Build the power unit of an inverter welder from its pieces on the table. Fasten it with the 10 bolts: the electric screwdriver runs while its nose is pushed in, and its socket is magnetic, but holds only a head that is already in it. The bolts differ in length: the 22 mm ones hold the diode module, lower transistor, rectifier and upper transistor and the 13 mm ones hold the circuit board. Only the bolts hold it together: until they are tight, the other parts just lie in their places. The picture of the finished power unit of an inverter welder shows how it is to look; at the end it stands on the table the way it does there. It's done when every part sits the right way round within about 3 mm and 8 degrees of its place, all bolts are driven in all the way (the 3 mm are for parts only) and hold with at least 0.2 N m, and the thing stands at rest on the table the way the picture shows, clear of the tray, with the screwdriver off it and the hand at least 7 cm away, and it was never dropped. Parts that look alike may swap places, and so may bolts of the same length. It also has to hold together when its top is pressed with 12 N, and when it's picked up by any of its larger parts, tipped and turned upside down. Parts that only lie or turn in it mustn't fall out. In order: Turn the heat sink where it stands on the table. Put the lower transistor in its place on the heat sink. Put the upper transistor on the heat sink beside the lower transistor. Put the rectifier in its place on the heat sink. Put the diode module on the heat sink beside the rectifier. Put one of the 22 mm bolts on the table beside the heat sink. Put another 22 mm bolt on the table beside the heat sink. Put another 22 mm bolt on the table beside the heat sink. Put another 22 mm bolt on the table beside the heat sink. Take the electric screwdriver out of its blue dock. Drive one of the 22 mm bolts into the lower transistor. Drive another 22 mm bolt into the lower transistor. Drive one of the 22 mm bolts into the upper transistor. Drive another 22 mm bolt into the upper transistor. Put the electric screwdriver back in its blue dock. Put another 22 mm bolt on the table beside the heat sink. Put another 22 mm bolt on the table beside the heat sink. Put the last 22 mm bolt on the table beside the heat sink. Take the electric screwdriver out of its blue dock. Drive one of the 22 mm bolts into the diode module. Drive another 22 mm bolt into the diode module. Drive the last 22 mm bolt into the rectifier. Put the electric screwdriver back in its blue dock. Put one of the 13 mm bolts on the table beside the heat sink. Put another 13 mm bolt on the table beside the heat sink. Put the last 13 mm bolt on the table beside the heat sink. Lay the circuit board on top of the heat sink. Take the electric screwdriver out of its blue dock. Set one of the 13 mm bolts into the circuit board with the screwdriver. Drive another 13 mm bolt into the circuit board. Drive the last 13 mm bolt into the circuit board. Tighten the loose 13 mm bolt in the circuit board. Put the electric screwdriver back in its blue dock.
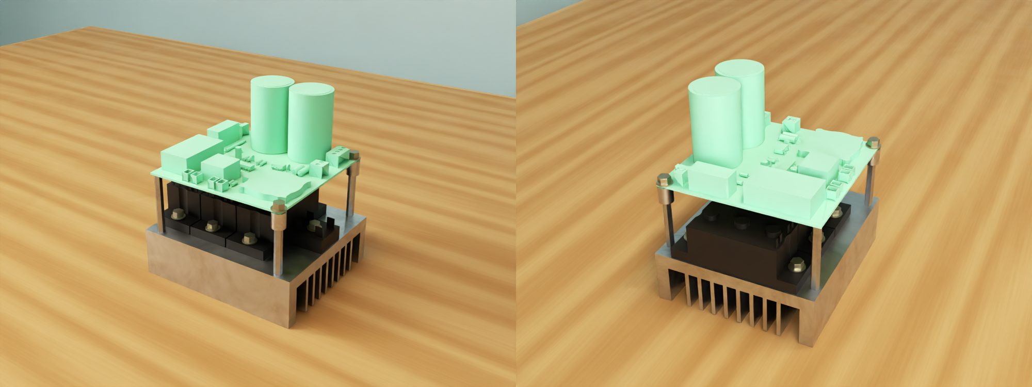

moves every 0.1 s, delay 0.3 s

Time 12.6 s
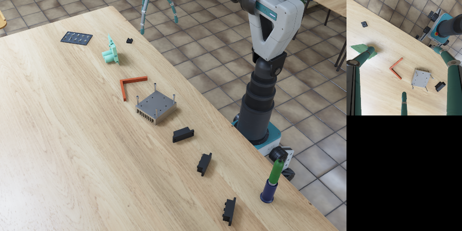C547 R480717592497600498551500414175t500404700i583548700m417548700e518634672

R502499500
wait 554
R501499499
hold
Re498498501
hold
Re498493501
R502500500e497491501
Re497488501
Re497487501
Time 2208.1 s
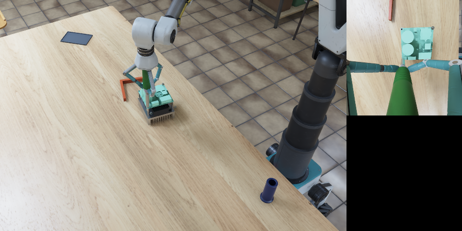C547 R476747509499600500598501481021t500482665i514507665m485508666e529659582

R502501500
R501501500
R501502500
hold
R502501500i481487489
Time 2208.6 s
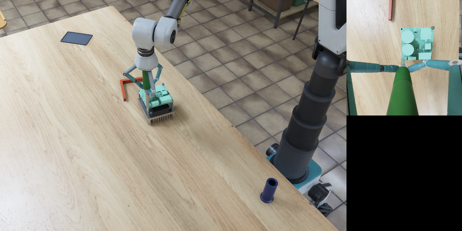C547 R476748509499600500598501481021t500482665i514507665m485508666e529659582

hold
R502501500500500499500m518489487
hold
hold
hold
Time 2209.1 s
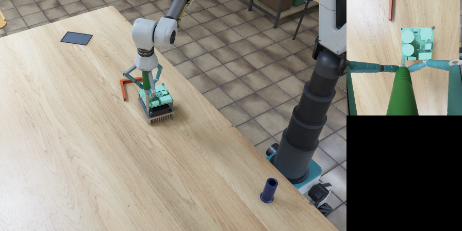C547 R476748509499600500598501481021t500482665i514507665m485508665e529660582

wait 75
R502500500
R503499500
R503497500
R503496500
hold
hold
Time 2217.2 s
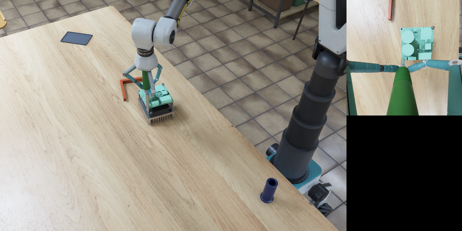C547 R476748509500600500598500481021t500482665i514507665m485508665e529660582

R502496500
hold
hold
hold
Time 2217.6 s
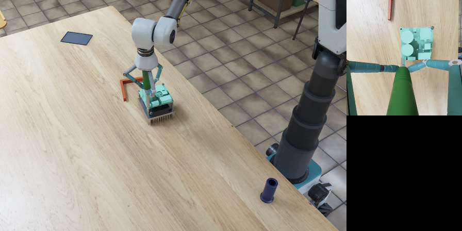C547 R477748509500600500598500481021t500481665i514507665m485508666e529659582

hold
hold
hold
hold
hold
hold
hold
hold
hold
hold
hold
hold
hold
hold
hold
hold
Ri482487489
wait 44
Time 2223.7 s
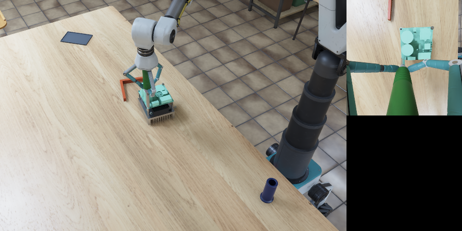C547 R477748509500600500598500481021t500482665i514507665m485508666e529659582

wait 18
R502498500
R503499500
R503501501
hold
R502501500
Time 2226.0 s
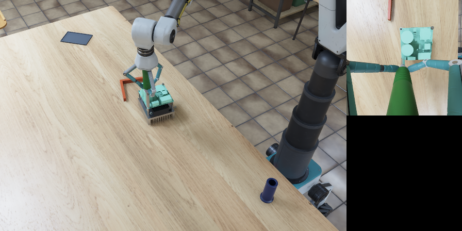C547 R477748509500600500598500481021t500482665i514507665m485508666e529659582

hold
hold
hold
hold
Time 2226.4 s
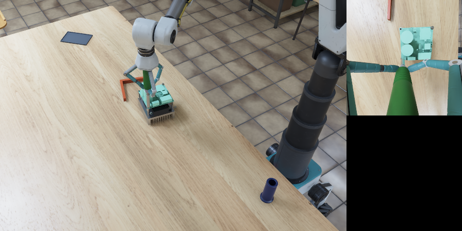C547 R477748509500600499598500481021t500482665i514507665m485508665e530659582

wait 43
Ri481488488
hold
hold
hold
hold
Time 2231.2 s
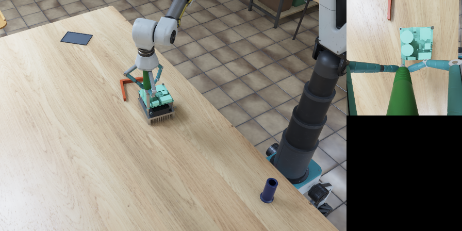C547 R477748509500600500598500481021t500482665i514507665m485508665e530660582

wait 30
Ri481487488
R502501500
R502502501
hold
hold
R501502501501501500500
hold
hold
R502502501500501500500
hold
R502503501
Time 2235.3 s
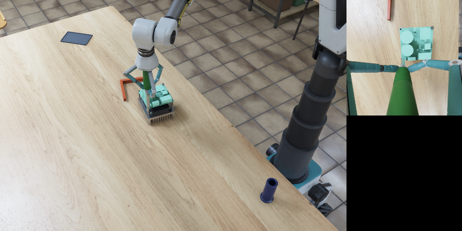C547 R477749509500600500598500480021t500482665i514507665m485508665e530660582

R502503500501501500500
R502503500
hold
R503502500500501500500
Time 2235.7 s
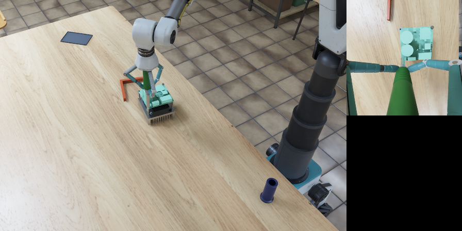C547 R477749510499600499598500479021t500482665i514507665m485508665e530660582

hold
R503503501
R502503500500501499500
R502503500
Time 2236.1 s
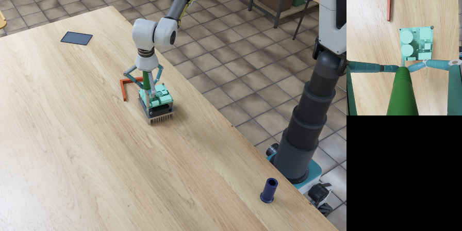C547 R477749510499600500598501479021t500481665i514507665m485508665e530660582

hold
R503503500
R503503500500501500500
hold
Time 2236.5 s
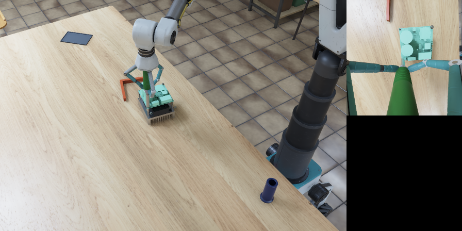C547 R477749510499600500597501477021t500481665i514507665m485508665e530660582

R504503500
hold
R504504500500501499500
hold
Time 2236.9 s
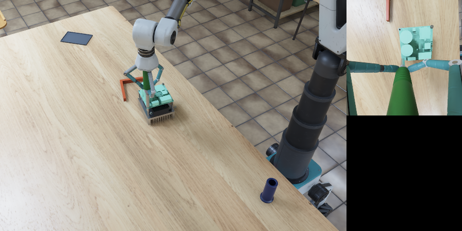C547 R477749510499600500597501477021t500481665i514507665m485508665e530660582

hold
hold
R503504500501501499500
hold
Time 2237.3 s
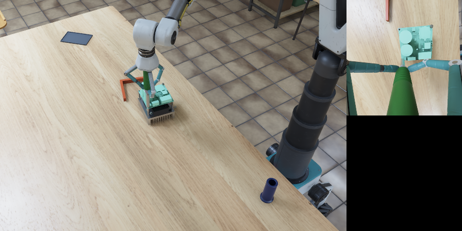C547 R477749510499600500597501476021t500481664i514507665m485508665e530660583

R504504500
R504504500500501499500m518490488e499499500
hold
hold
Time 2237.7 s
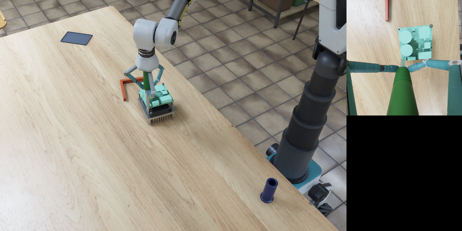C547 R477749510499600500597501475021t500481664i514507665m485508665e530660582

R503505500
R503505500500501499500
hold
Rt500517490
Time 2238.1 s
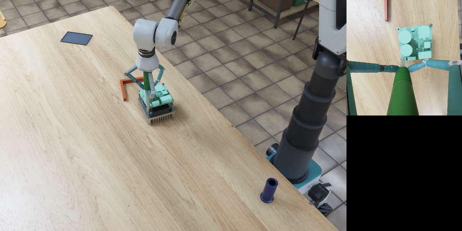C547 R477749510499600500597501474021t500482664i514507665m485508665e529660582

R503506501501501499500
hold
hold
R503506500500501499500
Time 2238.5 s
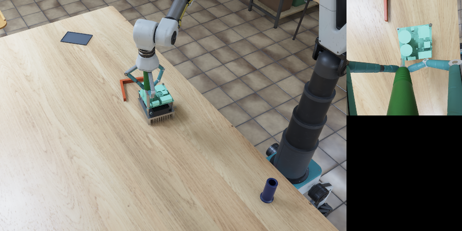C547 R477749510499600500596501474021t500482664i514507665m485508665e529660582

hold
hold
R504507500500501499500
hold
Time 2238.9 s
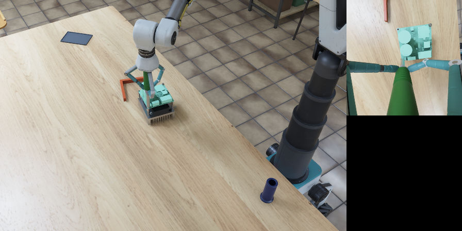C547 R477749510499600500596501473021t500482664i514507665m485508665e529660582

hold
R501498500500500500500
hold
Ri480488487
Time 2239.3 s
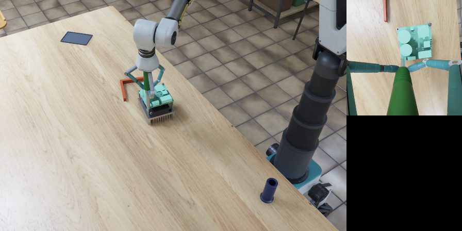C547 R477749510499600500596501472021t500482664i514507665m485508665e529660582

Rm516487488
hold
R502501499
Ri480489487
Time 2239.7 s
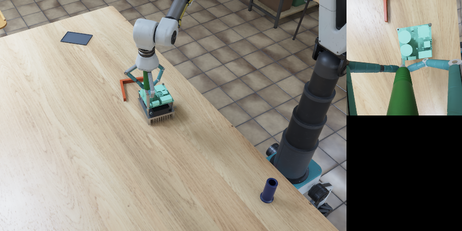C547 R477749510499600500596501472021t500482664i514506665m486510665e529659583

hold
hold
hold
hold
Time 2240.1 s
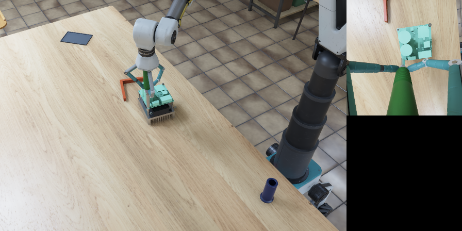C547 R477749510499600500596501472021t500482664i514506665m486509665e529659582

Rm516487488
hold
hold
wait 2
Rm516486488
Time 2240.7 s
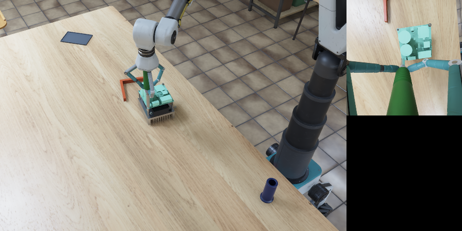C547 R477749510499600500596501472021t500482664i514506665m485509665e529659582

Ri480490487
hold
hold
hold
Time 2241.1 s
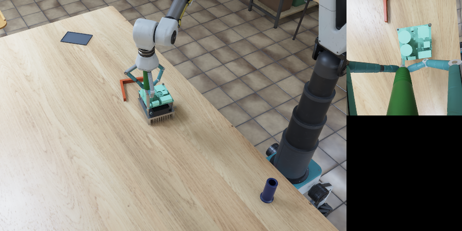C547 R477749510499600500596501472021t500482664i514506665m485509665e529659582

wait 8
Rm516486488
hold
hold
hold
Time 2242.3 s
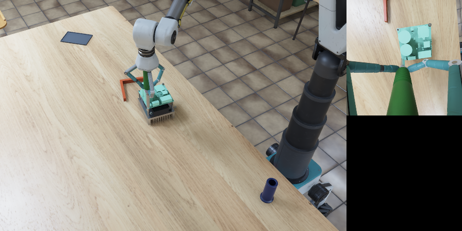C547 R477749510499600500596501472021t500482664i513507665m485509665e529659582

hold
hold
hold
Rt500517491
hold
hold
Ri481489486
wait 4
Rm516485487
hold
hold
Rm516485488
